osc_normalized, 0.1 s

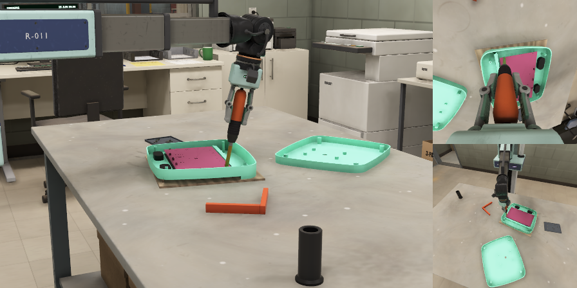R 747 185 163, -20 7 -98, -94 25 21, 30. Base. Camera 56 -1239 473, 40 89 -23, 91 -41 -1

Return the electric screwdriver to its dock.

[0.008, 0.009, 0.000, -0.007, 0.008, 0.088, 0.59, 0.000, 0.000, 0.000]
